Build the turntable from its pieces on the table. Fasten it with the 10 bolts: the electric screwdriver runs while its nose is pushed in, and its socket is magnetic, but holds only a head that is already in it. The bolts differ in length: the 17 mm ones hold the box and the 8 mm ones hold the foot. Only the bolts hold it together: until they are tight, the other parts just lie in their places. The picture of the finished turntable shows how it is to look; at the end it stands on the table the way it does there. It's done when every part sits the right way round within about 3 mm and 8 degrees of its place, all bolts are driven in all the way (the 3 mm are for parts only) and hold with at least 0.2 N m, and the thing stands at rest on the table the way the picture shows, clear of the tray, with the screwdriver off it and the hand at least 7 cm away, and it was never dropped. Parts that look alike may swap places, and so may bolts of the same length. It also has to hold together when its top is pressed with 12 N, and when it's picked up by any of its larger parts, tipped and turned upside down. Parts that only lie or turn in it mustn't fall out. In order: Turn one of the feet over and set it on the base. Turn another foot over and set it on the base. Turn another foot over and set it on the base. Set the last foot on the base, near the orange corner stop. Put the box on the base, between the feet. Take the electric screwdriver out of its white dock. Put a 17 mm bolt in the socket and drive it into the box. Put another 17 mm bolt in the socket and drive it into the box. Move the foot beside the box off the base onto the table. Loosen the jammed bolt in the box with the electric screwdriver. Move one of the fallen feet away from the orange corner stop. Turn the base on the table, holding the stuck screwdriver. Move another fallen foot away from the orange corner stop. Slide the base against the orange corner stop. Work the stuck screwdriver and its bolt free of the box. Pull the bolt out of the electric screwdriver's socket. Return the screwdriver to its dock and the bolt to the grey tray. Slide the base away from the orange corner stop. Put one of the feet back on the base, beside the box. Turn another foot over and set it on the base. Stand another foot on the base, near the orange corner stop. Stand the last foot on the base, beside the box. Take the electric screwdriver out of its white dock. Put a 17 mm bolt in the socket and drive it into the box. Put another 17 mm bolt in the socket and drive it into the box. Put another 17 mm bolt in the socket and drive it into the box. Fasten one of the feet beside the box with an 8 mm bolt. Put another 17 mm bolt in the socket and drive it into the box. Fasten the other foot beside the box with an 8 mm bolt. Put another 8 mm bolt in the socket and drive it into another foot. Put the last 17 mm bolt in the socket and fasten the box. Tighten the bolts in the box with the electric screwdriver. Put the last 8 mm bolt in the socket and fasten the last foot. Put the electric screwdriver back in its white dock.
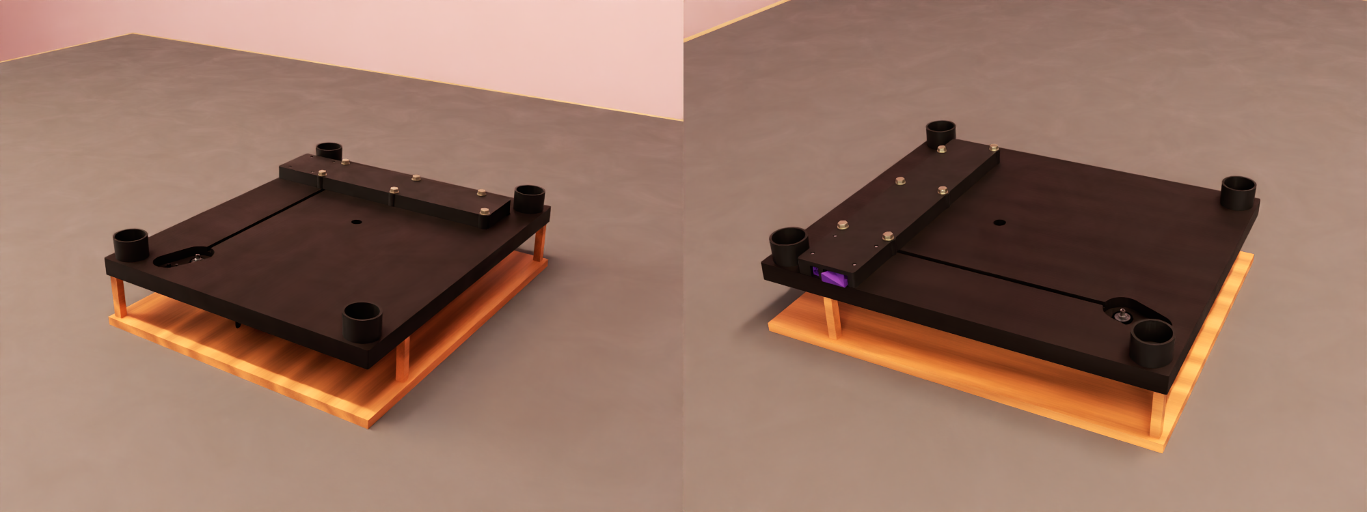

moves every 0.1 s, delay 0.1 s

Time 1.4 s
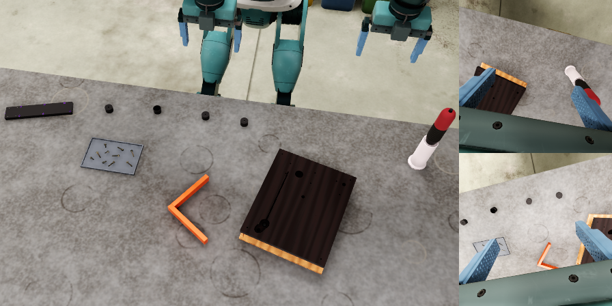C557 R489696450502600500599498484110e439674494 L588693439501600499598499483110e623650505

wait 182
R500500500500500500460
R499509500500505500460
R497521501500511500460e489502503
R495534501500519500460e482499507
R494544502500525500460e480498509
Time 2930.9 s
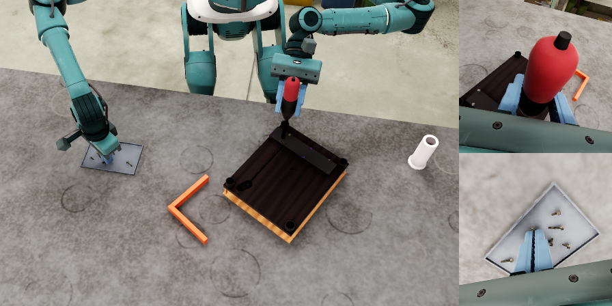C557 R421766415498600502427497569002e391687480 L535713412479550416403500524034e616698482

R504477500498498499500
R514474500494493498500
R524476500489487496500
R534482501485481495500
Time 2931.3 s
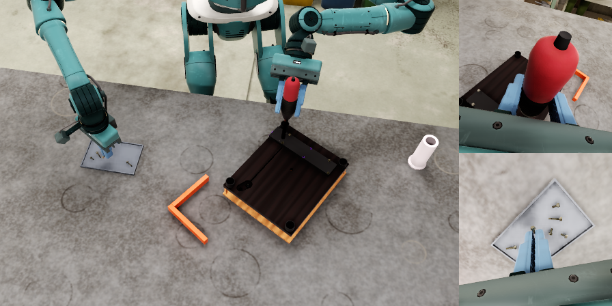C557 R425757415500600495423503563003e389685484 L535713412479550416403500524034e616698482

R540485501481477494500
R542486501480477493500
R543485501481477492500e493502512
R544485502481476492500
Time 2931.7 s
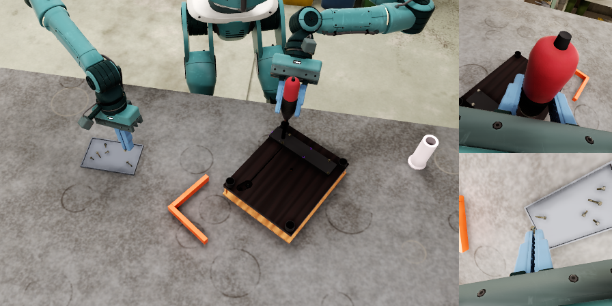C557 R442750416515594470408524531002e385686490 L535713412479550416403500524034e616699482

R545486503480476493500
R544487503480477493500
R543490504481477493500 L496497501500501500500
R543491504481476493500e501503497 L488491503500503500500e495492495
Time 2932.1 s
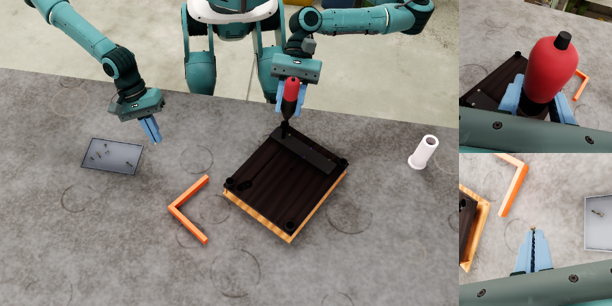C557 R461744417538580453408536487002e384688491 L535713412479550416403500524034e616699481

R542493504481476492500 L478484506500505500500
R542496504481476492500 L468477508500508500500
R541498505481478493500 L465474507500509500500
R536499505483481494500e510503485 L469477506500507500500
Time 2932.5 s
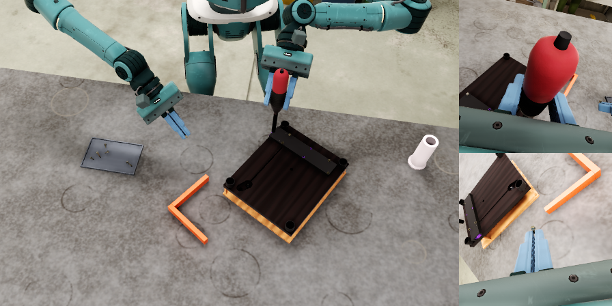C557 R480741419563560451424535445002e386690487 L524706414471550418406500533034e609693476

R533500506485482495500 L473480506500506500500e483486490
R531500505486483495500e508519487 L479487505500505500500
R530501505486483495500 L487498503500503500500
R530502506486483495500 L493507502500502500500
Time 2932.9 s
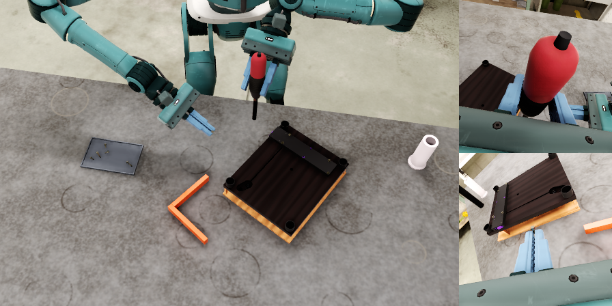C557 R494742422580544459445525421002e390699481 L513699416465551421409500541034e603690473

R533500507484482495500 L497507502
R536501508483480494500 L499506502
R531500508484482494500 L500505500
R524500507487486495500 L500505500
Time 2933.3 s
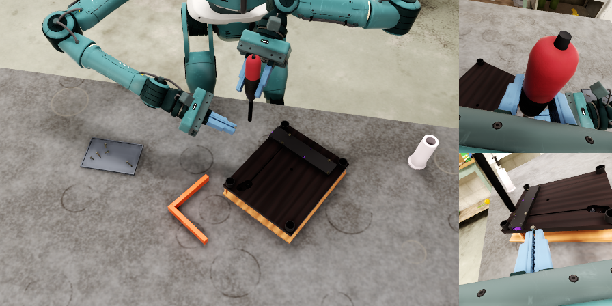C557 R507742424591531473468511406002e395715479 L512702417464550422409500542034e603691473

R514500504492491497500 L501503501
R506500502
hold
hold
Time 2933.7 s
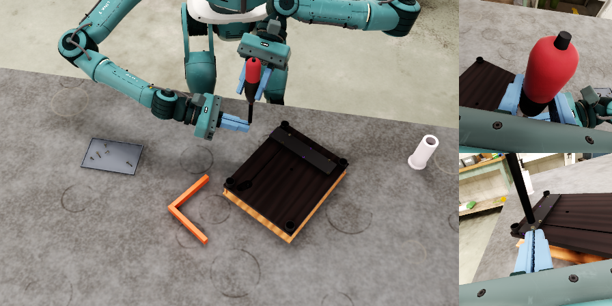C557 R513742426596523483482500402002e401725477 L512704417464550422409500542034e603692473

hold
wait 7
L499502501
L498503501
L499502501
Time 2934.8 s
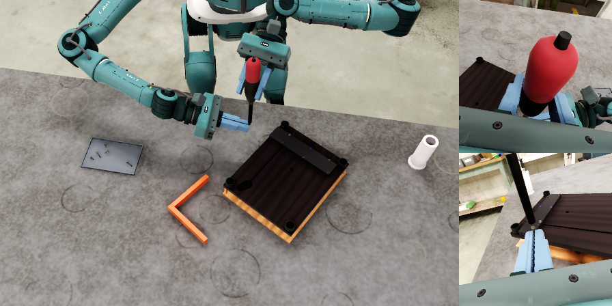C557 R513742426596523483482500402002e401725477 L512704417464550422409500542034e603693473

L500501501
L500502501
L500502500
L500502500
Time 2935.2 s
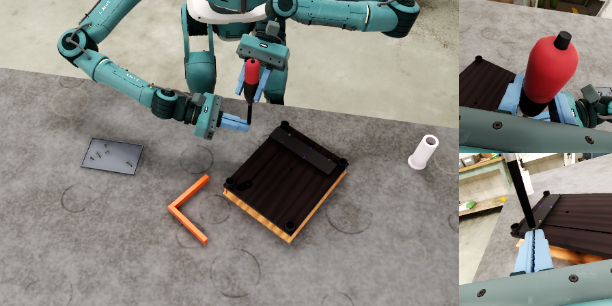C557 R513742426596523483482500402002e401725477 L512705417464550422409500542034e603693473

L500502500
L500502500
R500498500
hold
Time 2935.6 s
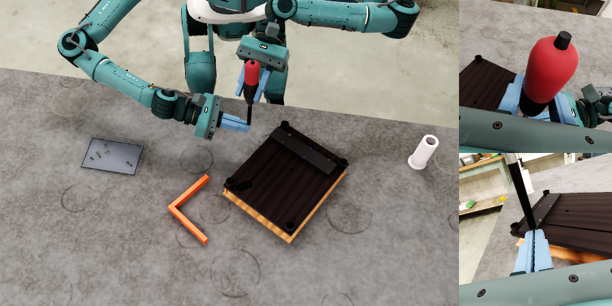C557 R513743426596524483482500402002e401725477 L512706417464550422409500542034e603694473

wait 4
L500503500
L500506500
L500507500
L500507500
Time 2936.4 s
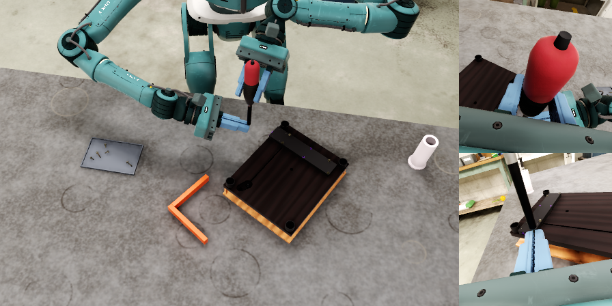C557 R513743426596524483482500402002e401725477 L512706417464550422409500542034e603694473

L500506500
hold
L500505500
hold
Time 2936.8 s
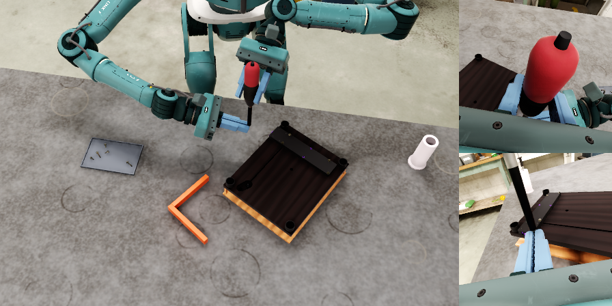C557 R513742426595524482482500402002e400725477 L512707417464550421409501542034e603695473

R501498500499500495500
R502498500498500489500
R502498500497500485500
R502497500498499483500
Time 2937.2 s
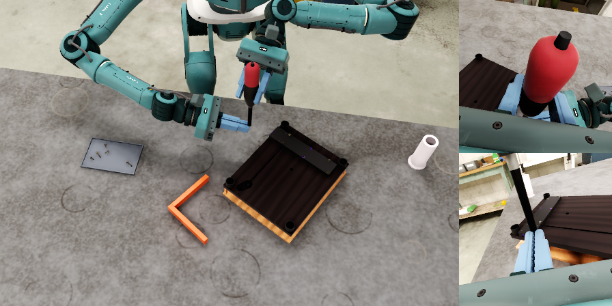C557 R514743426597514482482500402002e402734481 L512708417464550421409501542034e603695473

R502497500498500488500 L500501500
R501498500499500494500 L500499500
L500498501
hold
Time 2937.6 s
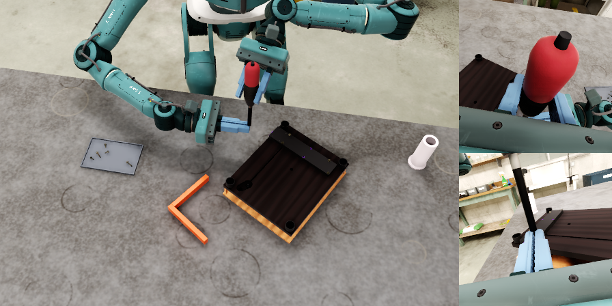C557 R514742426598500482482500402002e405741484 L512707417464550421409500542034e603695473

hold
hold
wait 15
R500499500500500500514
R500499500500500500509
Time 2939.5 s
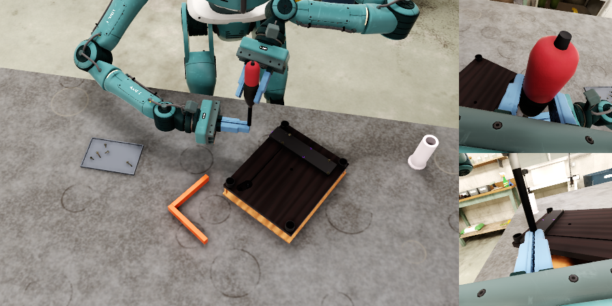C557 R514742426598500482482500402002e405741484 L512707417464550421409500542034e603695473

L500500500
hold
hold
hold
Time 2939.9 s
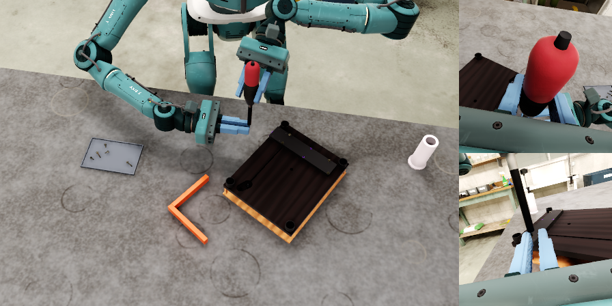C557 R514742426598501482482500402011e405741484 L512707417464551422409500542034e603694473

R499499501 L500498499
R490499503 L502491500499502500500
R482498503499501502500 L507485503499505500500
R488496498498504512500 L518492509499513501500
R499491494497507521500e483451480 L529505514500520501500
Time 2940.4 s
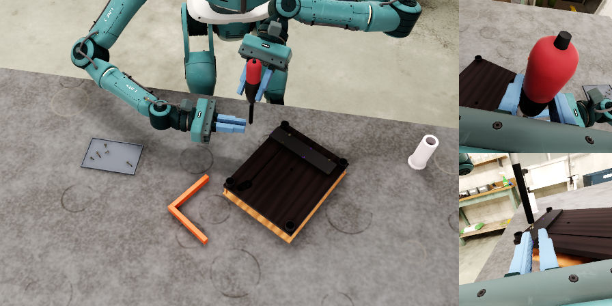C557 R509742427598504481481499402011e400735485 L514703418459551424412500548034e610694477

R506492492496507522500e491448476 L533510515500521500500
R508494492496507520500e500449475 L528508515500519500500
R509496492497507519500 L524508514500517500500
R510500492497507520500 L522510512500514501500
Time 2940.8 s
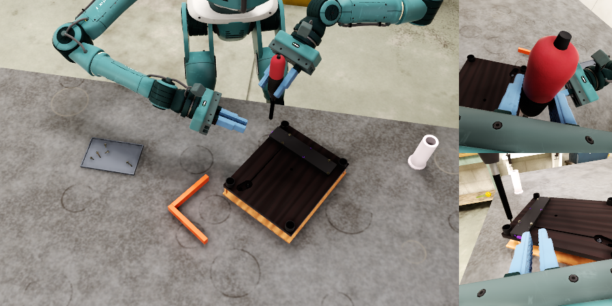C557 R512738423589533470473485405011e399713474 L526708425438551440430499571034e627698493

R509505491497507521500 L519511510500512501500
R509510489496508523500 L513511507500509500500
R510515488496509525500 L506512503
R511517488496508522500 L502511501
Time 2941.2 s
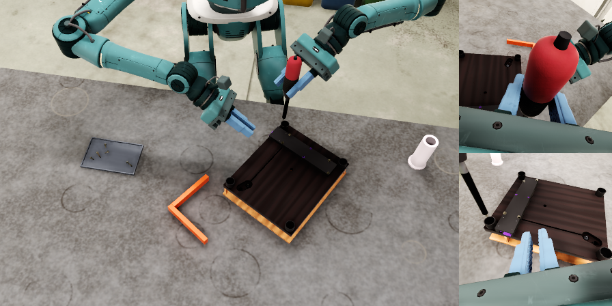C557 R517742419570558459471471409011e410705464 L533713429429550451442499582034e632701501

R512517489497506515500 L500508501
R512516491498503508500 L499505500
R510515492e516502493 L499506500
R508513494500500501500 L499506500
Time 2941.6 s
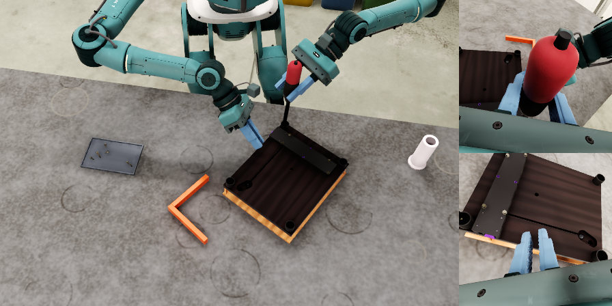C557 R522749415554569452471462412011e420705458 L533716429429550451442499582034e632702501

R504509497 L500505501
R501507500 L500503501
R499506500
R499506500 L500500500
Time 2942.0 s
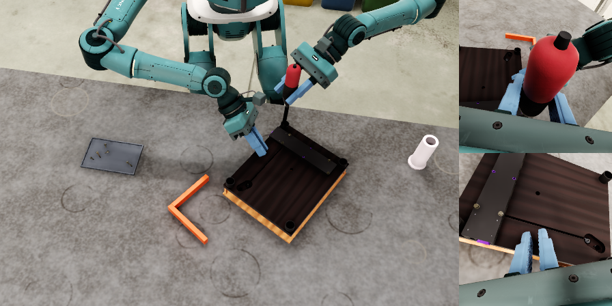C557 R523752413554569452471461412011e422706458 L532719429429550451442499582034e632703501

hold
hold
hold
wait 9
L502500499
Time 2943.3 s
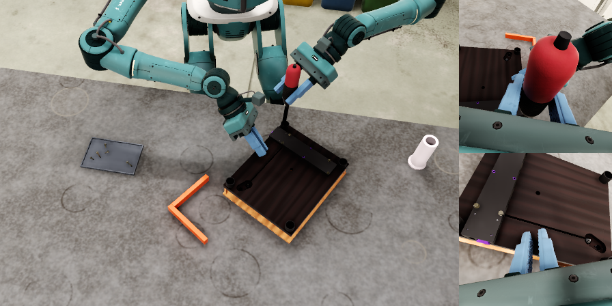C557 R523753414555568452471461412010e422706458 L532719429429550451442499582034e632703501

L503501499
L502501499
hold
L500501499
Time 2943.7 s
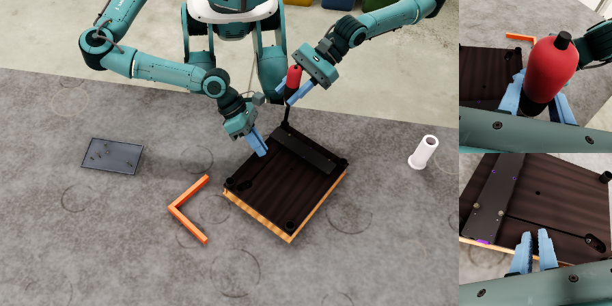C557 R523753413555568452471461412010e422706458 L533719429429550451442499582034e632703502

L500502500
L500503500
hold
L500501500
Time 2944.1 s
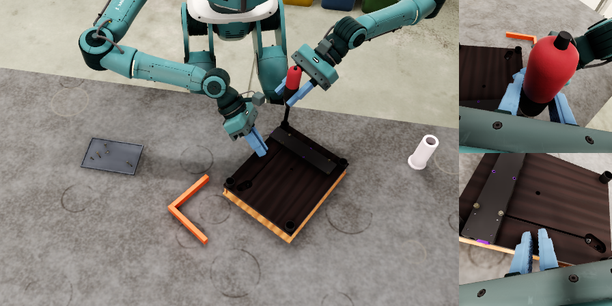C557 R523753413555568452471461412010e422706458 L533720429429550451442499582034e632704502

L500501500
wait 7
L500500499
hold
L501501499
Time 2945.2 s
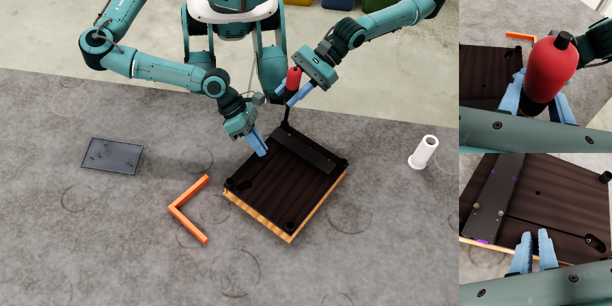C557 R523753413555568452471461412010e422706458 L533721428429550451442499582034e632704502

L501501499
hold
L500499501
hold
L499500500
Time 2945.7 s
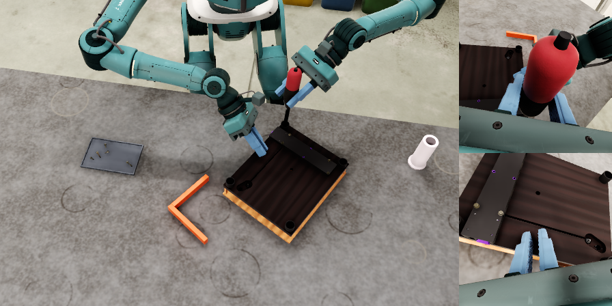C557 R523753413555568452471461412010e422706458 L533721429429550451442499582034e632704502

L499500499
L500500499
L501501499
L501504499
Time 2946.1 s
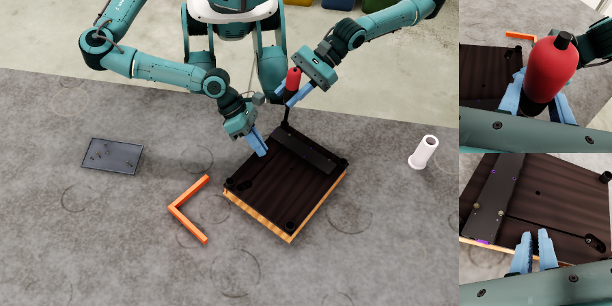C557 R523753413555568452471461412010e422706458 L533721428429550451442499582034e632704502

L501506500
L500508500
hold
L500506500
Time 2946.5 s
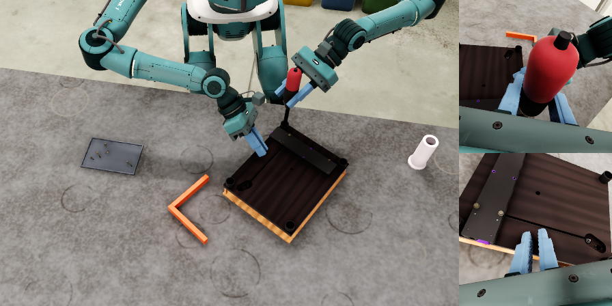C557 R523753414555568452471461413010e422706458 L533722428429549450442499582034e632705502

L500506500
hold
hold
L500506500
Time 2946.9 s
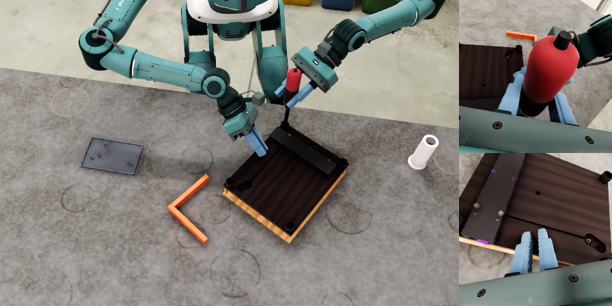C557 R523753414555568452471461413010e422707458 L533722428429549450442499582034e632705502

hold
hold
hold
hold
